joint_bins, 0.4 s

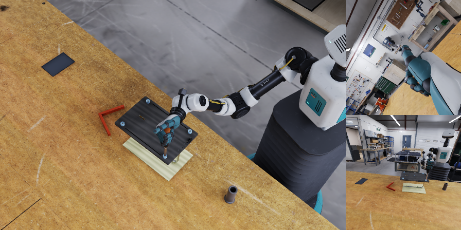R joints 47 10 90 61 -49 55, 704 -130 377, 28 96 9, 96 -29 5, 0, tips 54 100 78, 22 32 65, 5 28 62, -11 29 65, -28 37 70. Torso joints 287. Base. Camera 1193 520 1703, -35 -47 -81, -84 54 5

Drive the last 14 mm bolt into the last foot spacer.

127 128 130 128 128 129 0 128 128 128 128 128 128 128 128 128 128 128 128 128 128 128 128 128 128 128
